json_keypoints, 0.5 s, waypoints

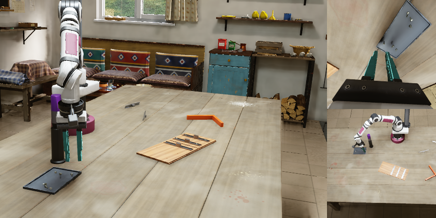R 216 -384 814, -4 13 -99, -89 -45 -3, 23. Camera 752 -1339 1242, -26 93 -25, 96 28 4
{"arm": {"points": [219.9, -399.6, 933.2, 234.7, -374.4, 814.9, 196.5, -393.7, 813.7]}}

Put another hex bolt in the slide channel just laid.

{"arm": {"points": [192.6, -437.0, 909.6, 209.6, -415.3, 790.9, 168.3, -426.4, 790.6]}}
